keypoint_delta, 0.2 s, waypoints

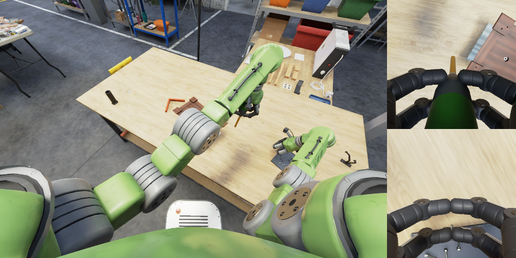R 498 741 351, -19 94 27, 84 2 54, 0, tips 18 -6 130, 18 5 130, -18 7 130, -18 -7 130. L 221 481 400, 1 100 0, -93 1 36, 10, tips 19 13 129, 18 -12 130, -18 -10 130, -18 12 130. Base. Camera 789, 0 84 54, 100 0 0

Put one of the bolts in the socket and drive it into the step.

R485494500481492509473488518t500502499i500495497m500495497r500505497 L500500499508500497490500504t500487490i500524482m500522482r500476483 B500499500
